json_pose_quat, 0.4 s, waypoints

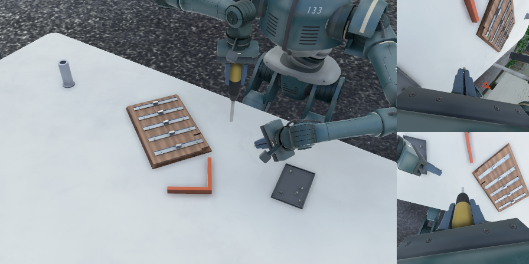R 414 -46 1020, -1 0 -100, 50 -86 0, 33. L 445 71 845, -28 -63 -72, -30 -66 69, 2. Base. Camera 1266 363 1692, -62 -39 -68, -54 84 1
{"right": {"position": [0.414, -0.046, 1.020], "rotation": [0.001, 0.966, 0.260, -0.005], "gripper": 0.033}, "left": {"position": [0.445, 0.071, 0.845], "rotation": [0.365, 0.907, -0.196, -0.077], "gripper": 0.002}, "base": [0.000, 0.000, 0.000]}

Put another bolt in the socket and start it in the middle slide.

{"right": {"position": [0.414, -0.046, 1.017], "rotation": [0.000, 0.966, 0.260, -0.005], "gripper": 0.000}, "left": {"position": [0.440, 0.035, 0.841], "rotation": [0.473, 0.752, -0.455, 0.056], "gripper": 0.000}}
